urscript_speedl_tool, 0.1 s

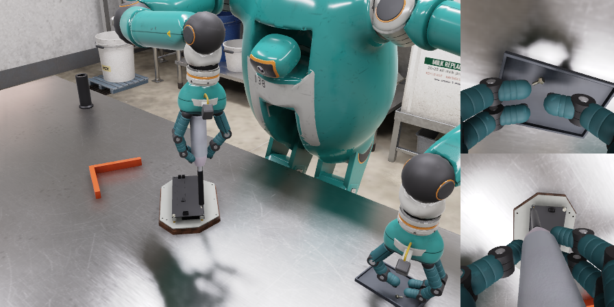R -63 434 824, -7 100 0, -97 -7 -23, 18, tips 0 -17 143, 12 20 145, -12 16 145. L 290 589 611, 3 100 9, -84 -2 55, 10, tips 0 14 129, 12 -13 131, -12 -13 131. Base. Camera 608, 0 47 88, 100 1 0

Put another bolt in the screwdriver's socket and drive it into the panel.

speedl(in_tool([0.004, -0.005, 0.030, 0.00, 0.00, 0.00]), a=5) # right
rq_move(248) # right
set_thumb([0.000, 0.000, 0.000]) # right
set_index([0.000, 0.000, 0.000]) # right
set_middle([0.000, 0.000, 0.000]) # right
speedl(in_tool([0.000, 0.000, 0.000, 0.00, 0.00, 0.00]), a=5) # left
rq_move(234) # left
set_thumb([0.000, 0.000, 0.000]) # left
set_index([0.000, 0.000, 0.000]) # left
set_middle([0.000, 0.000, 0.000]) # left
set_base([0.000, 0.000, 0.00])
